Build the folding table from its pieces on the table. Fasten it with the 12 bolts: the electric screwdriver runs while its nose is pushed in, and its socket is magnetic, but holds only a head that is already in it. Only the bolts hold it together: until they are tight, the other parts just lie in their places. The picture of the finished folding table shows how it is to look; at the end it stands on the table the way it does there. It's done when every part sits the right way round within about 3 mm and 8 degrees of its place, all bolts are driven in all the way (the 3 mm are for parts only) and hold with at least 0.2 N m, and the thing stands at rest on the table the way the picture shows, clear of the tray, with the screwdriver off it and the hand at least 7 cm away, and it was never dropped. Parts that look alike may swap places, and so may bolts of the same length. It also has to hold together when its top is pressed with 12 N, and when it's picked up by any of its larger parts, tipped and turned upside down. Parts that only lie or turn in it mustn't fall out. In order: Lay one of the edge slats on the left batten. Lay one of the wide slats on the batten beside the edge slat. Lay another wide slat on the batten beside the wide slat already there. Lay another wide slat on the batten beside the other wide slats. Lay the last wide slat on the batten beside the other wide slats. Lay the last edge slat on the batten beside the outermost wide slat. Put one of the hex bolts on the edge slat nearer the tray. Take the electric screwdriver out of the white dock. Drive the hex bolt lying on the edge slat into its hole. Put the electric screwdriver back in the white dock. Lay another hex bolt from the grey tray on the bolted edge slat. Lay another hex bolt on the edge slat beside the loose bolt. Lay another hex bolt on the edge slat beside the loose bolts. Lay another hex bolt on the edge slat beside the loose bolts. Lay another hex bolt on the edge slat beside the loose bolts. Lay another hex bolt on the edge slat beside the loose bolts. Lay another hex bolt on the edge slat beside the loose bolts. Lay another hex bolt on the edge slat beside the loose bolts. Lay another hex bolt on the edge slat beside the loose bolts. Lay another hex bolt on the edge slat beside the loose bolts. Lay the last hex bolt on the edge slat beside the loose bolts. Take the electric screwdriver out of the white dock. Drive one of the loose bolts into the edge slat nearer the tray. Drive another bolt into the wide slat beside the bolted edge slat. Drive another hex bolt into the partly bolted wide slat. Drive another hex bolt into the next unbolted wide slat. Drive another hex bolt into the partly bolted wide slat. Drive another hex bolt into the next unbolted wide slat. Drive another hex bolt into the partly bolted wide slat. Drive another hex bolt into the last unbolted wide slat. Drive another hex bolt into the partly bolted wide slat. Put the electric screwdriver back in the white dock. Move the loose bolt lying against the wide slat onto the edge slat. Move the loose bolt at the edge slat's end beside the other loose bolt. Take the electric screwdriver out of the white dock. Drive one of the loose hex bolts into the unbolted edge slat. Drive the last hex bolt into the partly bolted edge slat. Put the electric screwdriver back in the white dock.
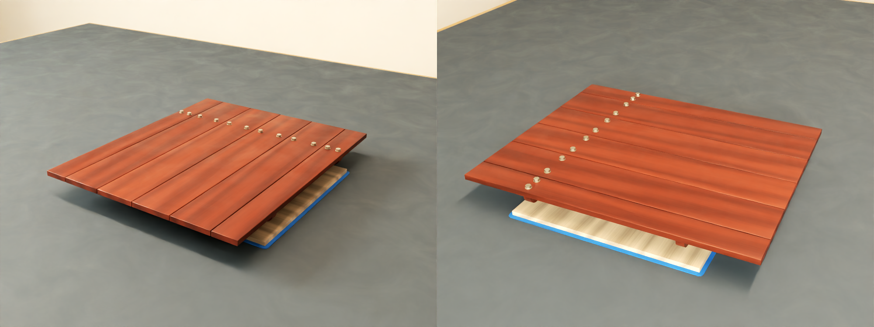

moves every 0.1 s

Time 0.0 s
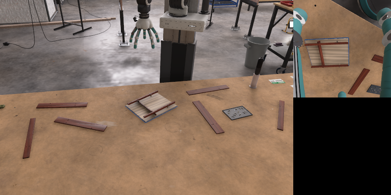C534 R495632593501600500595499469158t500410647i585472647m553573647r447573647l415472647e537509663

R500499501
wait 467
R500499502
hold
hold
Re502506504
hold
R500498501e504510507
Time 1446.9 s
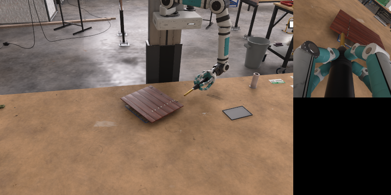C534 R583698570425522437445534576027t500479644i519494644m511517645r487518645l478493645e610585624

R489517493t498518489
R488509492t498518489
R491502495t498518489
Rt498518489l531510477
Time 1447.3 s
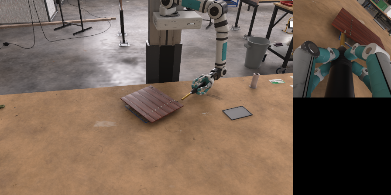C534 R578703567425521437443530577027t500479644i519494644m511517645r487518645l478493645e608591622

Rt498518489
Rt497518489i480512487
Rt497518489
Rt497518489
Rt497518489i481512487
Rt497518489
Rt497518489
Rt497518489i481511487
Rt497518489
Rt497518489r518472476
Rt497518489l531511477
Rt497518489
Rt497518490r518472477
Rt497518490i481511488
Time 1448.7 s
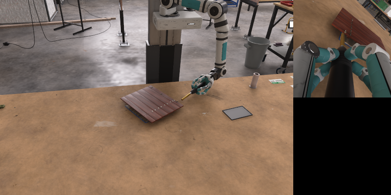C534 R579703567426521437443531577027t500479644i519494644m511517645r487518645l478494644e608590622

Rt497518490
Rt497518489r518472476
Rt497518490
Rt497518490
Rt497518489
Rt497518489
Rt497518490
Rt497518490i482511488
Rt497518489
Rt497518489
R498497500500501500500t497518489
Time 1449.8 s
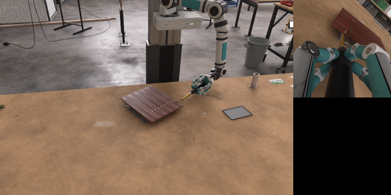C534 R578703567425521437443531577027t500478644i519494644m512517645r487518645l478494644e608590622

R496495499501503500500t497518490
R495495497501504500500t497518490
R493497495t497518490
R491499495t497518490
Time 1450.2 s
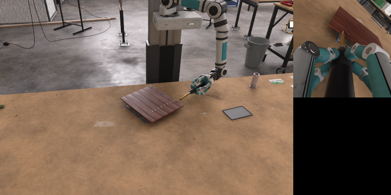C534 R576702566423521440447530579027t500478644i519494644m512517645r487518645l478494644e606589620

R491500495t497518490r518471476
R493500495t497518490
R494500496t497518489
R494500497t497518489r518472476
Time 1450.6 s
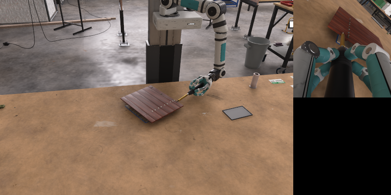C534 R574702563423521440446530579027t500478644i519494644m512517645r487518645l478493644e604590618

Rt497518489
R497499499t497518489m483479482
R497498499t497518490
R497499499t497518489
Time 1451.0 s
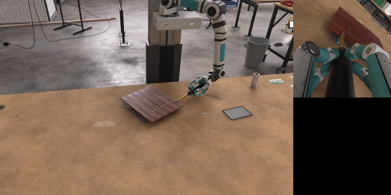C534 R573703563423521440446530579027t500478644i519494644m511517645r487518645l478494644e604590617

R497500499t497518490r517472477l531511478
R497501499t497518490
R497501500t497518490
R496501499t497518490
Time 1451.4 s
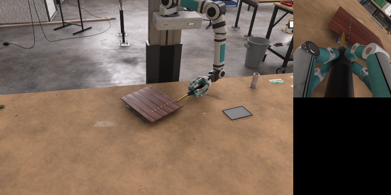C534 R573703563423521440446530579027t500478644i519494644m511517644r487518645l478493644e604591617

Rt497518490m484479483
R495500498t497518490
R495500498t497518490
R494500498t497518490
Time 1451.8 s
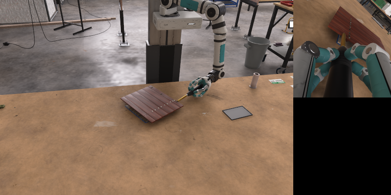C534 R572704562423521440446530579027t500478644i519494644m511517644r487518645l478493645e603591616

R494500498t497518490
Rt497518490i483511489
R495499499t497518490
R496499500t497518489
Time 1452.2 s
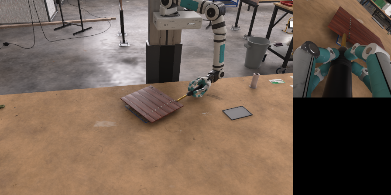C534 R572704562423521440446530579027t500478644i519494644m511517644r486518645l478493645e603591616

R498498501t497518489i483510489
R500497502t497518489
R502495503t497518489l531512477
R504495505t497518489
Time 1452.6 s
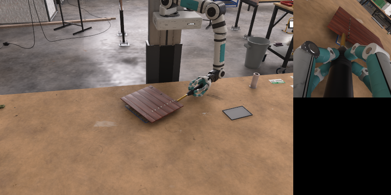C534 R573703563423521440446530579027t500478644i519494644m511517644r486518645l478493645e603591617

R507495507t497518489
R511496510t497518489
R514497512t497518489
R511497510t497518489
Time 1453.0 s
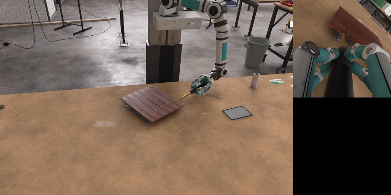C534 R578702567423521440446530579027t500478644i519494644m511517644r486518645l478493645e606590620

R505498506t497518489l530513477
Rt497518489
Rt497518489
Rt497518489r518472476
Rt497518489
Rt497518490i483509490l531513477
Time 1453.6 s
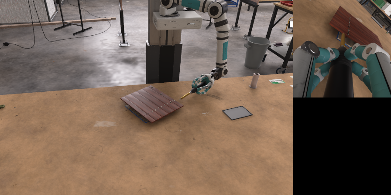C534 R579702567423521440446530579027t500478644i519494644m511517644r487518645l478494645e607590621

Rt497518490
Rt497518489
Rt497518489l531513476
Rt497518489
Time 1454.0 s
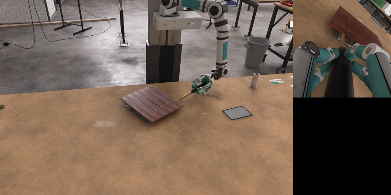C534 R579702567423521440446530579027t500478644i519493645m512517644r487518645l478494645e607590621

Rt497518489i483510489
Rt497518490l531512477
Rt497518490r517471476
Rt497518489m483480483
Rt497518489
Rt497518490
Rt497518489
Rt497518489
Rt497518489
Rt497518489
Rt497518489
Rt497518489
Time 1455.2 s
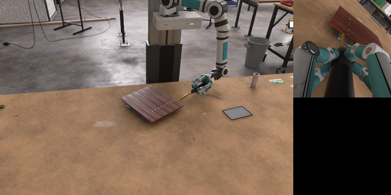C534 R579702567423521440446530579027t500478644i519493645m512517644r487518645l478494644e607590621

R498497500500500499500t497518489
R493493497502500497500t497518489
R486486493505500494500t497518489
R477478487508500491500t497518489
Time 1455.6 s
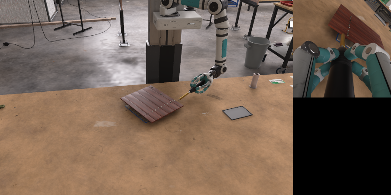C534 R575698565425529441448529580027t500478644i519493645m511517644r487518645l478494644e606584619

R472472483509500488500t497518489
R468469480511500486500t497518490m483480484
R466468479511501485500t497518490
R466468478511501485500t497518490
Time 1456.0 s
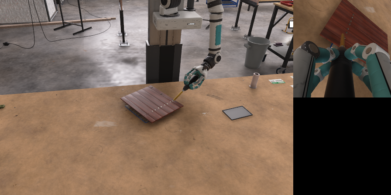C534 R562687556433553448454526585027t500478644i519494645m511517645r487518645l478494644e591558611

R466468478509502484500t497518490
R466468478506506481500t497518490
R466469479503511478500t497518489
R466472479497518476500t497518489l531513476
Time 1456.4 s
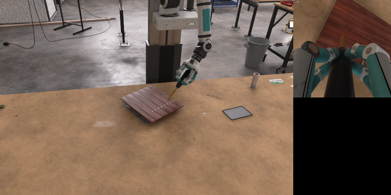C534 R548675547447574459473531591027t500478644i520494645m511517645r487518645l478494644e569537610

R467476480492525475500t497518489
R473483484489530476500t497518489
R481488488487533478500t497518489m483480483
R486493491486535480500t497518489
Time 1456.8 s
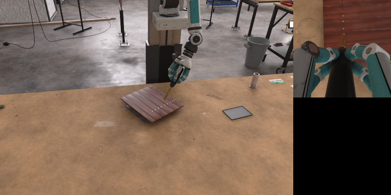C534 R539669540458584467527547584027t500479644i520494645m512517645r487518645l478494644e555529612

R489495492485535482500t497517490
R489497493486535484500t497517490
R490497494486536484500t497517490
R489497494487537484500t497517490
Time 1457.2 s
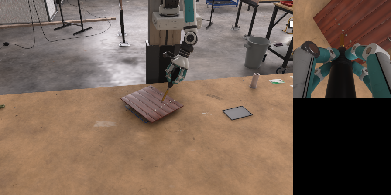C534 R535669537462588471575547546027t500479644i520494645m512517645r487518645l478494644e550529611

R489496494487537484500t497517490
R489496494488537484500t497517490
R489496494488537485500t497517490
R489496493489537486500t497517490
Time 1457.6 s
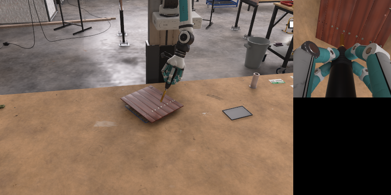C534 R530668534468591474595531490027t500479644i520494645m512517645r487518645l478494644e546529610

R489496494490538486500t497517490
R489496494490538486500t497517490
R489496494490538487500t497517490
R489497493491539487500t497517490
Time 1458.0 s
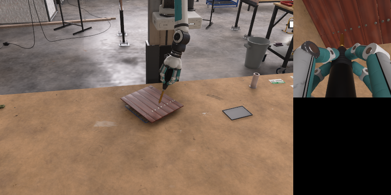C534 R526667531473594478577508436027t500479644i520494645m512517645r487518645l478494644e542529609

R489497493492539487500t497517490i482509489r517471475
R489497494492539488500t497517490
R489497494492539489500t497518490l531513477
R489497494493539489500t497518490r516471477
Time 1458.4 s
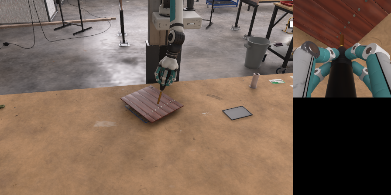C534 R522667528478596482528489405027t500478645i520494645m512517645r487518645l478494644e538531608

R489497493493540489500t497518490
R489497494494540489500t497518490i482509489r516471476
R489497495495540490500t497518489
R489496494495540491500t497518489r517471475l530513477
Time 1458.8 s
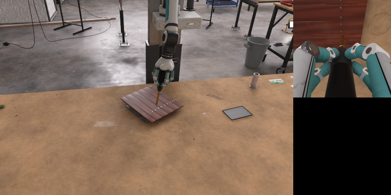C534 R518666525483598486468481407027t500478645i520494645m512517645r487518645l478494644e534533606

R489496494496541491500t497518489
R489496494496541491500t497518489r516471476
R489497494497541492500t497518490
R489496494497541493500t497518489
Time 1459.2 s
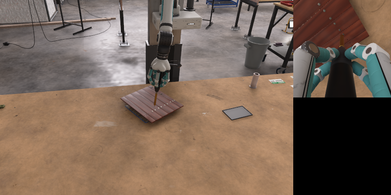C534 R513666521488599490419485444027t500478645i520494645m512517645r487518644l478494644e530536605

R490497494498541493500t497518489
R489496493498541493500t497518489
R489496493499542493500t497518490
R489497493500542494500t497518490m482481483
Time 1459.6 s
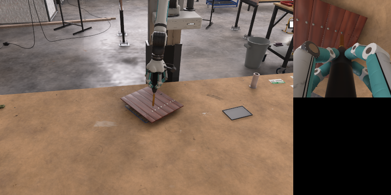C534 R509665518494600495400494502027t500478645i520494645m512517645r487518644l478494644e527540603

R489497494500541495500t497518490
R490496494501541495500t497518490r516471477
R490495494501542495500t497518489
R490497494502542496500t497518489l530513478
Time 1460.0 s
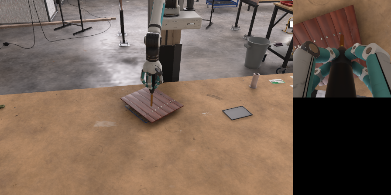C534 R505664515499600499420500560027t500478645i520494645m512517645r487518645l478494644e523545600

R490498494502541497500t497518489
R491501494503540497500t497518490
R491505495503535498500t497518490
R495512498502521499500t497518490
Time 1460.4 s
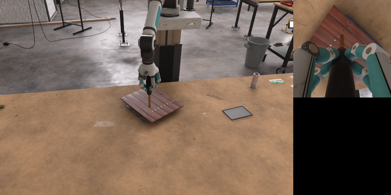C534 R501666512504600503461499592027t500478645i520494645m512517645r487518645l478494644e520552598

R499515500t497518489
R501510501t497518489
R501502501499500500500t497518489
Rt497518489
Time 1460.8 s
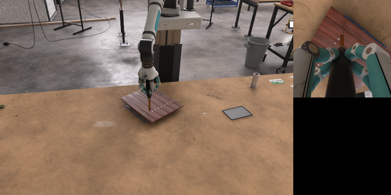C534 R501670512504600503464499593027t500478644i520494645m512517645r487518645l478494644e519556597

Rt497518490
Rt497518489i481508488
Rt497518489
Rt497518490
Rt497518489
Rt497518489
Rt497518489
R500498501t497518489
R500501499499500502500t497518489
R500503499499500503500t497518489
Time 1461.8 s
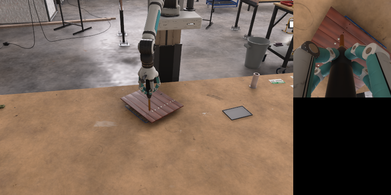C534 R501671512503600502464499593027t500478644i520494645m512517645r487518645l478494644e520556597

R500502500t497518489
R499501501t497518489r515471477
R499501501t497518489
R499502501t497518489
